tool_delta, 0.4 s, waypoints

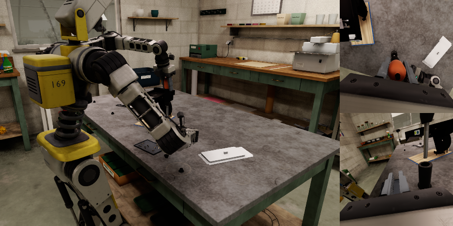R -48 475 1156, -69 13 71, 72 0 70, 14. L -9 286 1251, 19 97 18, 69 0 -72, 34. Base. Camera 1336, 0 32 95, 100 0 0

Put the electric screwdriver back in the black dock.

R500500500 L486500544500500500489 B500500500
